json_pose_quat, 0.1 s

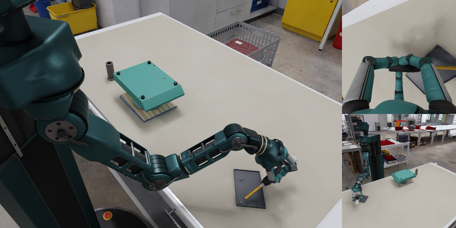R 625 280 79, 49 10 -87, -82 -29 -50, 15, tips 0 -8 143, 6 3 144, -28 16 153. Base. Camera 450 -329 813, -25 70 -67, 94 33 1
{"arm": {"position": [0.625, 0.280, 0.079], "rotation": [0.189, -0.782, 0.567, -0.176], "gripper": 0.015, "thumb": [0.000, -0.008, 0.143], "index": [0.006, 0.003, 0.144], "middle": [-0.028, 0.016, 0.153]}, "base": [0.000, 0.000, 0.000]}

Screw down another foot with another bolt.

{"arm": {"position": [0.622, 0.278, 0.079], "gripper": 0.000, "thumb": [0.000, -0.004, 0.141], "index": [-0.007, -0.003, 0.134], "middle": [0.010, -0.005, 0.129]}}
